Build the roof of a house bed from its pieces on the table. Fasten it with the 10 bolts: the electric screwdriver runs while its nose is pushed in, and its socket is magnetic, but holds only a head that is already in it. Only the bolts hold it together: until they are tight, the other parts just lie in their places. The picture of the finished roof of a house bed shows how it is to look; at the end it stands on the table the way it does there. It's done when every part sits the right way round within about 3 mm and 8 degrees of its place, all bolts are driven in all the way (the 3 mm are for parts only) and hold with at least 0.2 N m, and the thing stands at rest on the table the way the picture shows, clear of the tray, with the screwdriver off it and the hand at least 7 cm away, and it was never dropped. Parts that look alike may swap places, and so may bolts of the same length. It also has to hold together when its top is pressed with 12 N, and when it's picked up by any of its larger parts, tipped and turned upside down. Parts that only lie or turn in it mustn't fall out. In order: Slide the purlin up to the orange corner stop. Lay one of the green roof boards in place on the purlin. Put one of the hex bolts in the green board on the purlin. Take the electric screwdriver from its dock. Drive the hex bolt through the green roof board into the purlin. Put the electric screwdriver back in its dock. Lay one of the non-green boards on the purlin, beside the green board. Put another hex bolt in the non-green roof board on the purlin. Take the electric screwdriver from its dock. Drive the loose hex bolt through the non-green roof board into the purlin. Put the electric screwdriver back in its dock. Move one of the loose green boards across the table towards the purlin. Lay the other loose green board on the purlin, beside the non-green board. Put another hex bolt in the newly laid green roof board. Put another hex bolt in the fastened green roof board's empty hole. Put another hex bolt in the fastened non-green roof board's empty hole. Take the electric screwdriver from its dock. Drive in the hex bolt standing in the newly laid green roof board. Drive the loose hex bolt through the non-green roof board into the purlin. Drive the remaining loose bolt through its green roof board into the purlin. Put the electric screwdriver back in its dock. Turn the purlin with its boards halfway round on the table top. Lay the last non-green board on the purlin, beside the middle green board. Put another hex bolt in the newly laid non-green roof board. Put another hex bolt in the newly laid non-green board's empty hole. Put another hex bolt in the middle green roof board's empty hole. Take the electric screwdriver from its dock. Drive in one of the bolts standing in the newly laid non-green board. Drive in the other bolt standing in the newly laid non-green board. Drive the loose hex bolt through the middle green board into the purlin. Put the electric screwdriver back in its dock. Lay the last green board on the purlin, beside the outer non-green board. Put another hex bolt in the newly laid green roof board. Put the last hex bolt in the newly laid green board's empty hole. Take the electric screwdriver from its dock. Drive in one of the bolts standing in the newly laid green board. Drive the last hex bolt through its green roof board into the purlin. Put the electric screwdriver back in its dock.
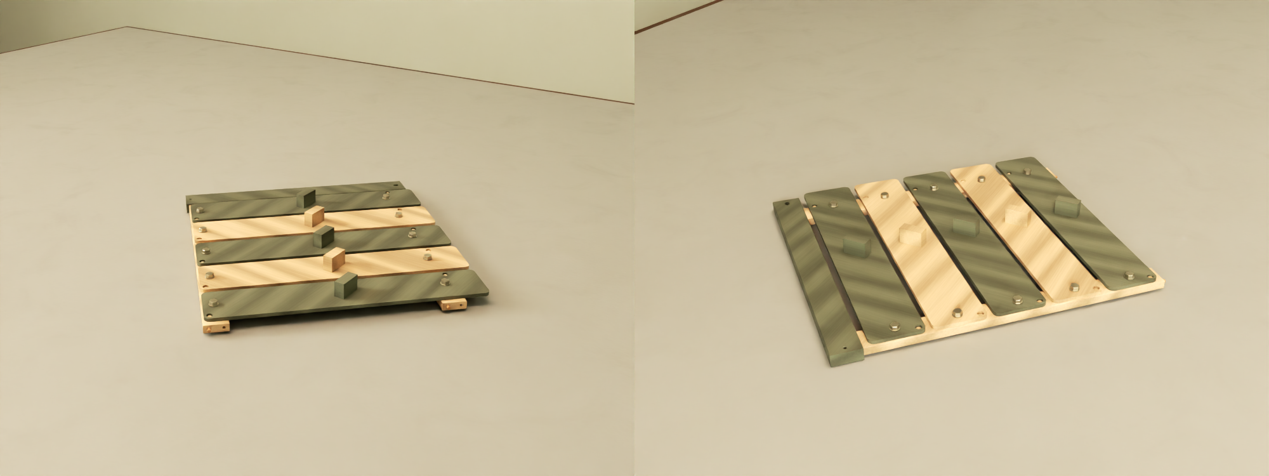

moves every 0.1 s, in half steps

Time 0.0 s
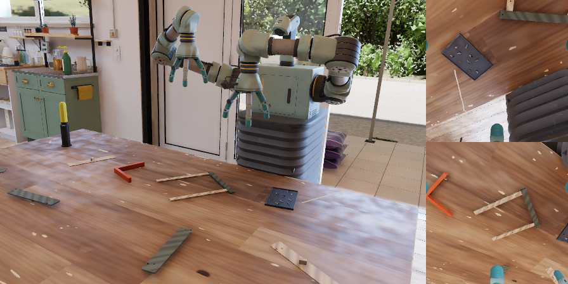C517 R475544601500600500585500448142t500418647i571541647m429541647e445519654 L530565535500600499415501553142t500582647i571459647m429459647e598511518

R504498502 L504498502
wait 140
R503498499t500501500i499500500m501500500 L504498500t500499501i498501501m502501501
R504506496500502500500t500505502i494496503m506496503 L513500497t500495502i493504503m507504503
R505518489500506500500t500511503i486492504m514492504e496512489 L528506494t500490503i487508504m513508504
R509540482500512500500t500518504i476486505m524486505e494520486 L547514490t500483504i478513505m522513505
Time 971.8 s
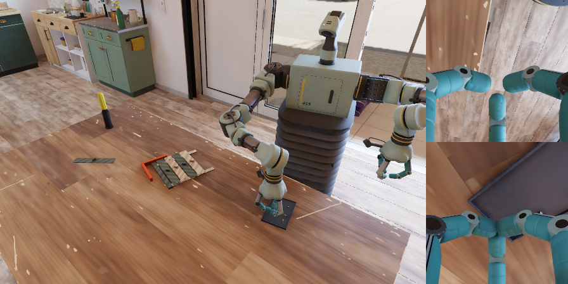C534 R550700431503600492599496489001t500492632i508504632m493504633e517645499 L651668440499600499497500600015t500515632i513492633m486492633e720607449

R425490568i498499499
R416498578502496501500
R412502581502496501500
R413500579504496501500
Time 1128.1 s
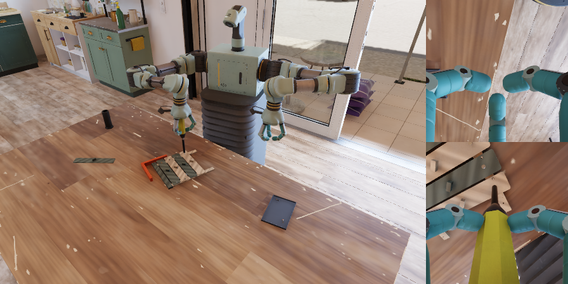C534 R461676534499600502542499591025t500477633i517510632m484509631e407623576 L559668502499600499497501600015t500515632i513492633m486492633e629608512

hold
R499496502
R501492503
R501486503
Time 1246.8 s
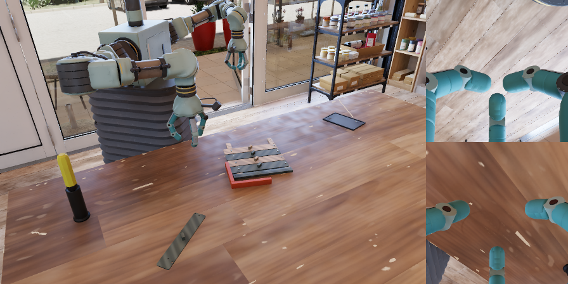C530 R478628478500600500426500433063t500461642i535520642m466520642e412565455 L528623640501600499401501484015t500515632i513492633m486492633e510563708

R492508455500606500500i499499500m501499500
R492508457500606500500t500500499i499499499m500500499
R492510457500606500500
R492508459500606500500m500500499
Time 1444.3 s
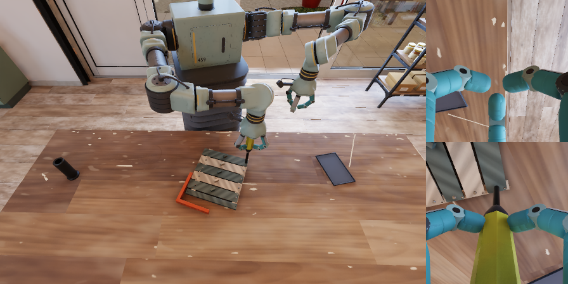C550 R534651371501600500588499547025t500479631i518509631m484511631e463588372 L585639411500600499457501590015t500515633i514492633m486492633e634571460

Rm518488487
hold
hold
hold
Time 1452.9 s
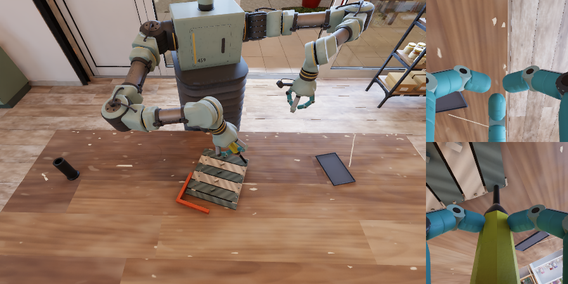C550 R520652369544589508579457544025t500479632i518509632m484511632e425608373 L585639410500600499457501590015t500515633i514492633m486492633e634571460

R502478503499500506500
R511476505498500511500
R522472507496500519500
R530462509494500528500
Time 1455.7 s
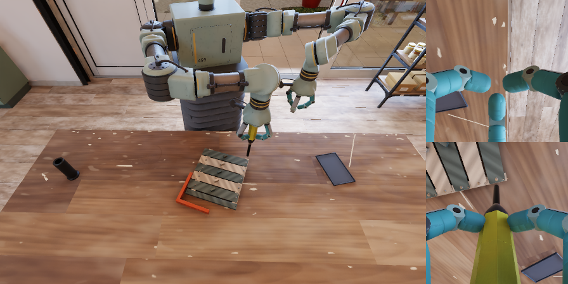C550 R534636371500600500589500546025t500479632i518509632m484511632e464577373 L585639410500600499457501590015t500515633i514492633m486492633e634571460

R485496503
R469494501500498500500
R443490497
R420486495500496500500
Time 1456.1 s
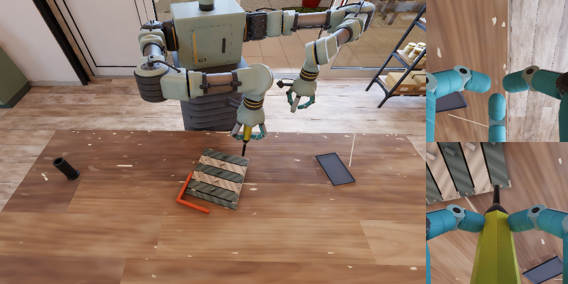C550 R528635371500600500588500547025t500479632i518509632m484511632e459577372 L585639410499600499457501590015t500515633i514492633m486492633e634571460

R398484495
R388484498502496499500
R384484498500496500500
R384486495501494502500
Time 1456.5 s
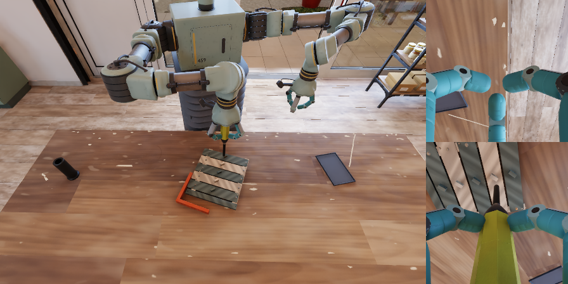C550 R507633370501600500587500550025t500479632i518509632m484511632e439576370 L585639410500600499457501590015t500515633i514492633m486492633e634571460

R386486494501494502500
R386486494
R381484495500496500500
R380484496500496500500
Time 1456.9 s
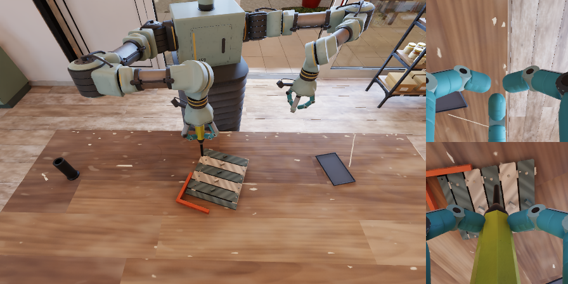C550 R485631369500600500585500552025t500479632i518509632m484511632e418574374 L585639410499600499457501590015t500515633i514492633m486492633e634571460

R380484496500494500500
R384484495501494502500
R384484495501494502500
R386484494
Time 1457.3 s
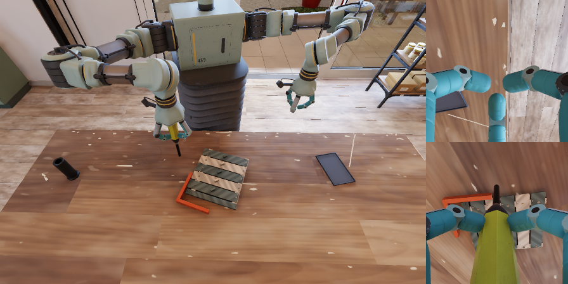C550 R463629367500600501583499555025t500479632i518509632m484511632e397573383 L585639410500600499457501590015t500515633i514492633m486492633e634571460

R384484495500496500500m513492491
R383484494500496500500
R382486496498494501500t500510495
R385486497
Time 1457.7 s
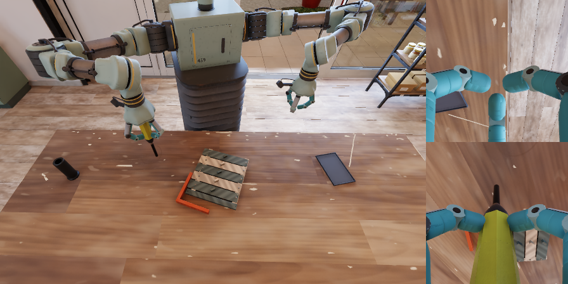C550 R441627366501600500581499558025t500479632i518509632m484511632e380573395 L585639410500600499457501590015t500515633i514492633m486492633e634571460

R388486498501496502500
R390484496501496502500i486491489
R387484496501494502500
R385482497498494501500
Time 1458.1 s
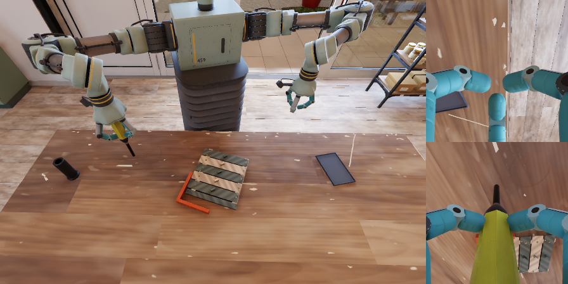C550 R419625365501600501580499560024t500479632i518509632m484511632e368575409 L585639410500600499457501590015t500515633i514492633m486492633e634571460

R384482498
R385484497498496501500
R384484495501496502500
R384484495501494502500
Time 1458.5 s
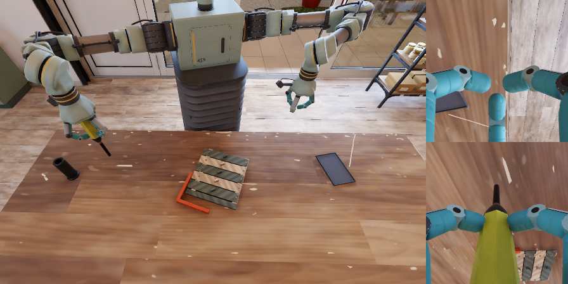C550 R397622364501600501578499563024t500479632i518509632m484511632e360578420 L585639410500600499457501590015t500515633i514492633m486492633e634571460

R386486494
R387486496499494503500
R385486497i486491490
R382484496499494503500m512491491
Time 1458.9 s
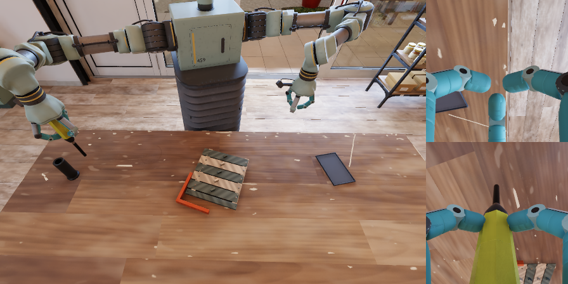C550 R375621363501600501576499565024t500479632i518509632m484511632e357581427 L585639410500600499457501590015t500515633i514492633m486492633e634571460

R383482494
R386482494499496503500
R400482494499496503500m512492491
R417484495499496503500i487492490
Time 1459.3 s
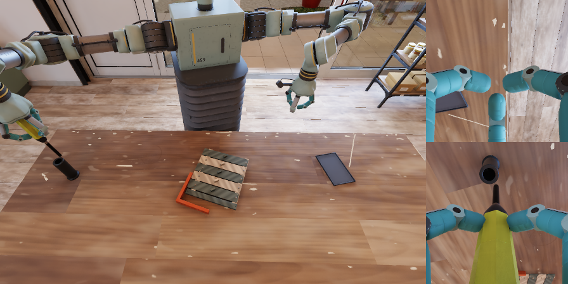C550 R354619362501600501574498567024t500479633i518509632m484511632e357582428 L585639410500600499457501590015t500515633i514492633m486492633e634571460

R445486496
R467490498498498501500
hold
R498492501
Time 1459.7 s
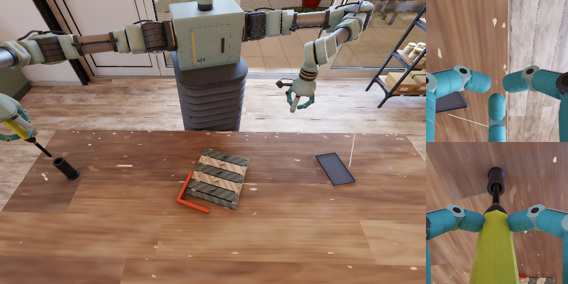C550 R348618361501600501573499568024t500479633i518509632m484511632e357581427 L585639410500600499457501590015t500515633i514492633m486492633e634571460

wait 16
Ri487491490
hold
R502498503
R506502501
R510510501
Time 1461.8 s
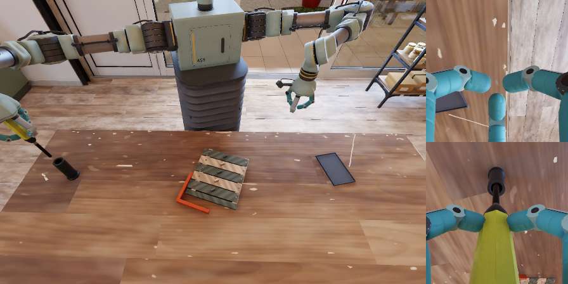C550 R348619361501600501573499568024t500479633i518509632m484511632e357581427 L585639410500600499457501590015t500515633i514492633m486492633e634571460

R514518500498500501500m511492492
R513526501
R510530501
R506532501
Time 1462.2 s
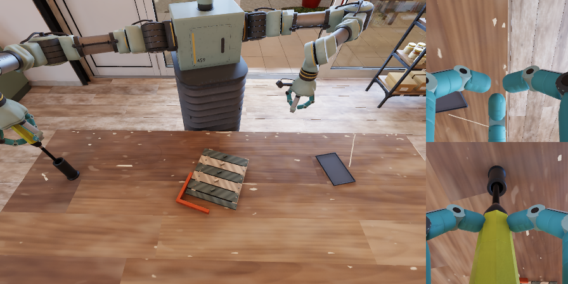C550 R350624361500600500573500568024t500479633i518509632m484511632e357582428 L585639410500600499457501590015t500515633i514492633m486492633e634571460

R503532501
R501534502
R501536502
R502542503
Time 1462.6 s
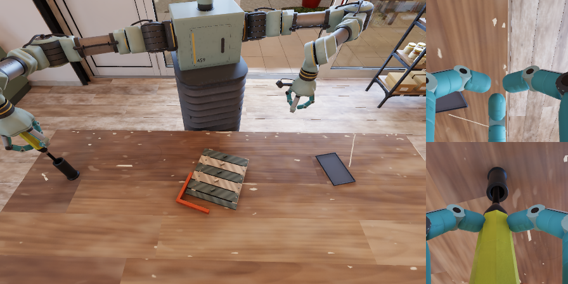C550 R350632360500600500573500568024t500479633i518509632m484511632e356584429 L585639410500600499457501590015t500515633i514492633m486492633e634571460

R502546503
R502546503
R502540503
R502530503
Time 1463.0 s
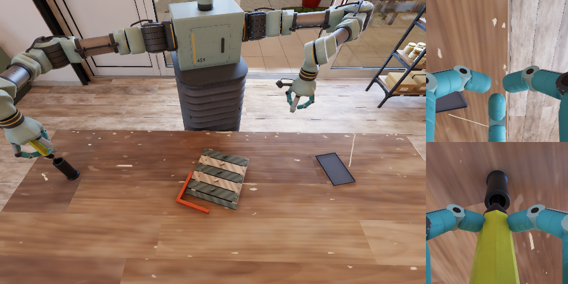C550 R350641360500600500573500568024t500479633i518509632m484511632e356586430 L585639410500600499457501590015t500515633i514492633m486492633e634571460

R501520504i488491490
R502508503
R502500503
hold
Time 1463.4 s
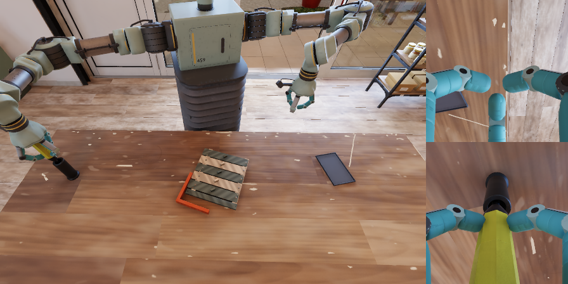C550 R351645360500600500573500568024t500479633i518509632m484511632e356587431 L585639410500600499457501590015t500515633i514492633m486492633e634571460

Rm511491492
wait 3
R502498503
R502502503
R502506503
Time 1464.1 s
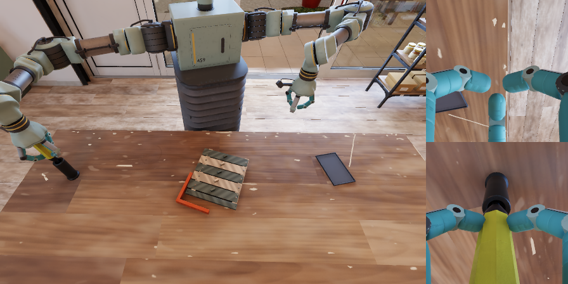C550 R351645361500600500573500568024t500479633i518509632m484511632e356587431 L585639410500600499457501590015t500515633i514492633m486492633e634571460

R501506502
R501506502
R501506502
R502506503
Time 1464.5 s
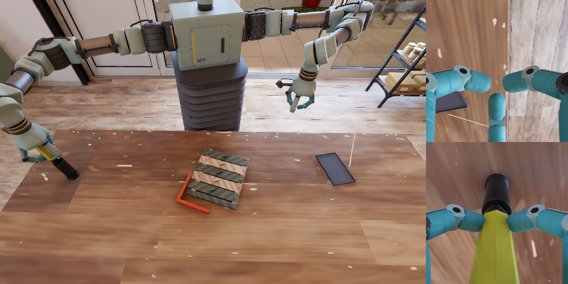C550 R350648360500600500573500568024t500479633i518509632m484511632e356587431 L585639410500600499457501590015t500515633i514492633m486492633e634571460

R502506503
R502506503
R501494502t500510494
hold
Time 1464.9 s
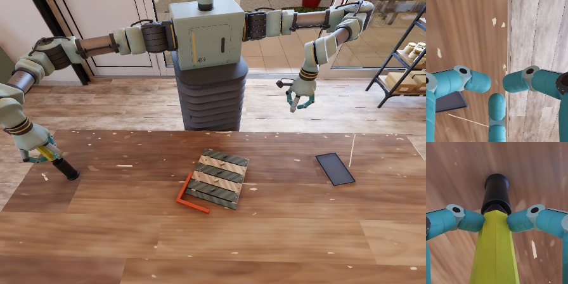C550 R351648361500600500573500568024t500478633i518509632m484510632e356587431 L585639410500600499457501590015t500515633i514492633m486492633e634571460

hold
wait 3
Ri487491490
R502496503t500509495i489492492m510492493
Rt500504498i495496497m504497497
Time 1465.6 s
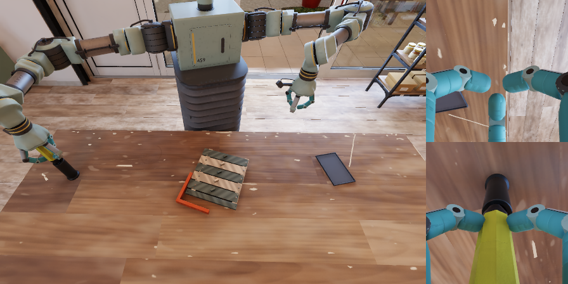C550 R351648360500600500573500568024t500478633i518509632m484510632e356587431 L585639410500600499457501590015t500515633i514492633m486492633e634571460

Rt500499500i501500500m499500500
R499496503t500498500i502501500m498501500
Rt500497500i503502500m497502500
Rt500496500i503502500m497502500
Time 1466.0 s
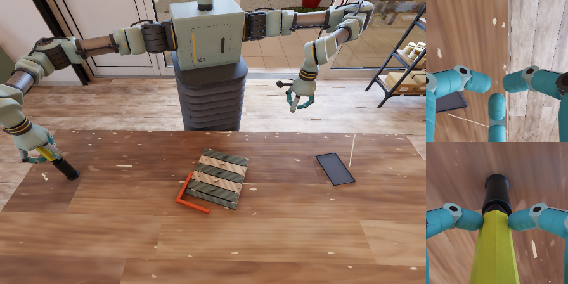C550 R350648360500600500573500568030t500475633i520510633m481512632e356587431 L585639410500600499457501590015t500515633i514492633m486492633e634571460

Rt500491500i509506500m490505500
Rt500489505i514509509m485508509
Rt500488509
Rm492504507
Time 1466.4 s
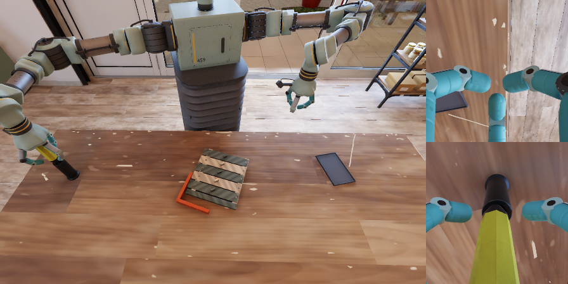C550 R350648360500600500573500568060t500462640i533519641m467520640e356587431 L585639410500600499457501590015t500515633i514492633m486492633e634571460

Rt500494505
Rt500499502i501501501
Rt500501500
Rt500501499
hold
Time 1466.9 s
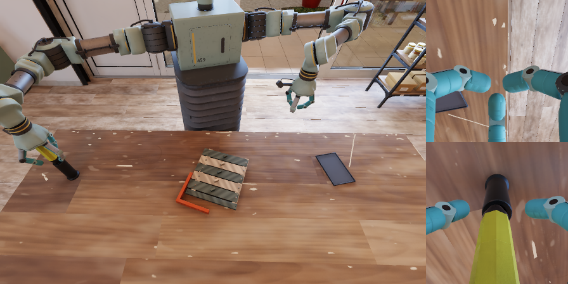C550 R350648360500600500573500568063t500461642i535520642m466520642e356587431 L585639410500600499457501590015t500515633i514492633m486492633e634571460

hold
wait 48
R502492503
R502486503
R502472503
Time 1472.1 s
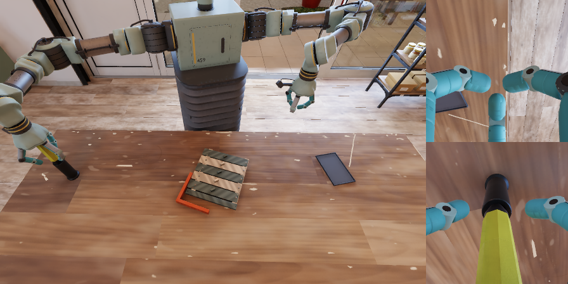C550 R350647361500600500573500568064t500460642i535520642m466520642e356587431 L585639410500600499457501590015t500515633i514492633m486492633e634571460

R502454503
R502438503
R502428503
R501422504
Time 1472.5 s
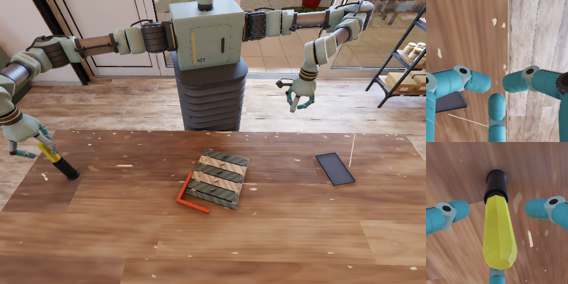C550 R350636361500600500573500568064t500460642i535520642m466520642e356586431 L585639410500600499457501590015t500515633i514492633m486492633e634571460

R499418503
R502422503t500499501i500500501m499500501
R508430502
R525446505t500496504i503502504m497502504
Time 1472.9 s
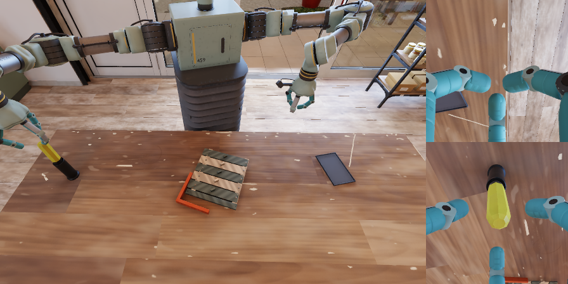C550 R351624361500600500573500568065t500460643i535520643m465520642e356583429 L585639410500600499457501590015t500515633i514492633m486492633e634571460

R547466510
R574486513500498500500t500493503i506504503m494504503
R592504516
R604516520t500493501i506503501m494503501
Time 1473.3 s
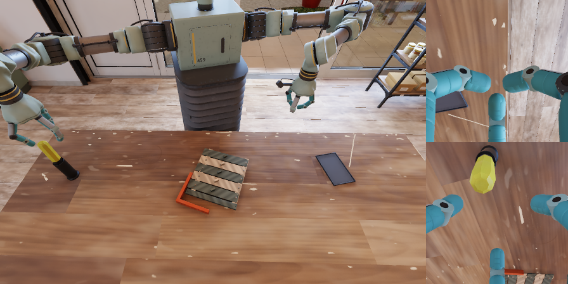C550 R363620362500600499573500569078t500453647i541523647m460524646e356583429 L585639410500600499457501590015t500515633i514492633m486492633e634571460

R611522522t500494500i505503500m494503500
R614522523t500493500i506504500m494503500
R614522523t500493500i507504500m493504500
R611522522t500493500i506504500m494504500
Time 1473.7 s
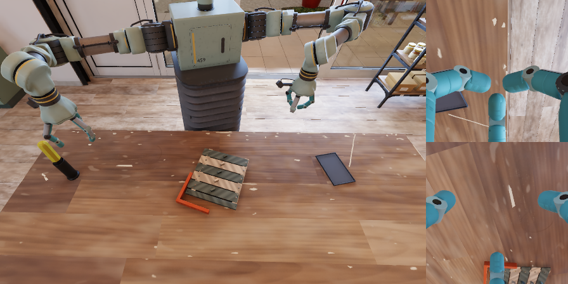C550 R386626367500600500573501569096t500444647i548528647m452528647e356584428 L585639410500600499457501590015t500515633i514492633m486492633e634571460

R611524522500498500500t500492500i507504500m493504500
R614526523i506503500m494503500e518486462
R616526523t500492500i508504500m493504500
R615524525501500497500t500495500i505503500
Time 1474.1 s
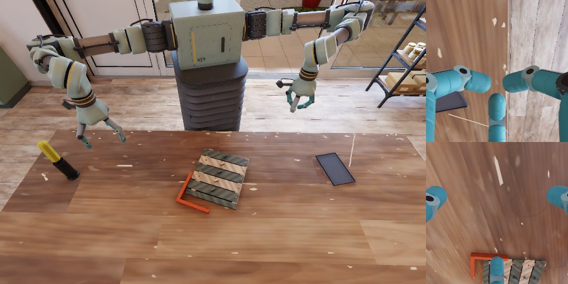C550 R408631370499600500572501569114t500435647i557532647m444532647e359582422 L585639410500600499457501590015t500515633i514492633m486492633e634571460

R612526524t500491500i508504500m492505500
R609524523t500496500i504502500m496502500
R606522523499498498500t500491500i508505500m492505500e546492431
R601520522t500496500i504503500m496502500
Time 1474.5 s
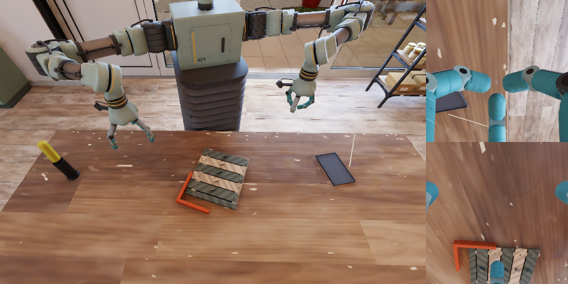C550 R428636375499600500571501570132t500426647i564537647m436537647e366581410 L585639410500600499457501590015t500515633i514492633m486492633e634571460

R591518518t500494500i507505499m492504500
R575512515t500496500i503502500m496502500
R553508511t500494500i505502500m496503500
R529504507
